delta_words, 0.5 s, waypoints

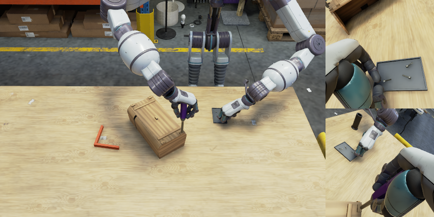R 101 1009 906, -3 100 -1, 98 4 18, 18, tips 23 38 153, 34 75 154, 9 78 154. L 366 1238 1079, 0 99 16, 93 -6 37, 0, tips 24 -43 133, 27 -73 135, 9 -54 93. Base. Camera 1260, 1 73 68, 100 -1 0

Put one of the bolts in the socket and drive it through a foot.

R down 4 tipaway 0 close 15t502533487i498486495m499481491 L up 1 near 1t500500500i500500500m500500500
